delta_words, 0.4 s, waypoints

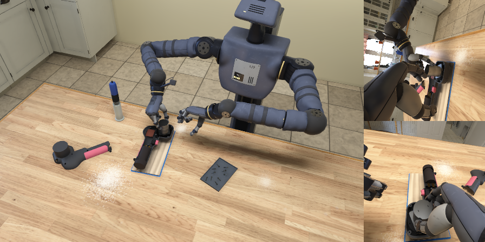R -81 931 924, 38 89 -26, -58 1 -81, 24, tips 15 21 124, 14 73 125, 6 45 62, -11 43 56, -22 42 51. L 25 877 856, -52 82 -22, 60 17 -79, 64, tips 15 -7 124, 24 -86 125, 6 -86 126, -10 -40 66, -21 -39 60. Base. Camera 1016, 0 70 71, 100 0 0

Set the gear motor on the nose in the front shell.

R down 1 tipaway 0 close 15t504520495i503480496m500500500r500500500l500500500 L right 1t500501500i500499499m500500500r500500499l500500500 B500500500
